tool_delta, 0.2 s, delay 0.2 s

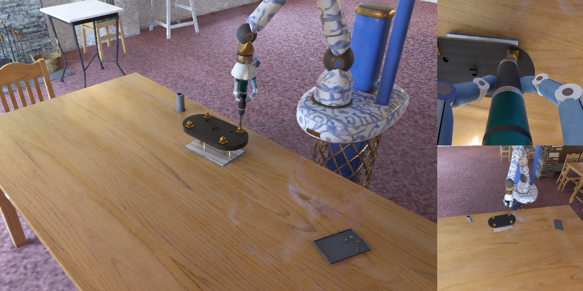R 90 685 1403, -3 100 0, 40 1 -92, 20, tips 0 -24 144, 17 10 145, -6 7 144. Base. Camera 933, 0 54 84, 100 0 0

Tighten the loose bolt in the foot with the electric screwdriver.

R501501484499501500499t500529484i464479472m528480470
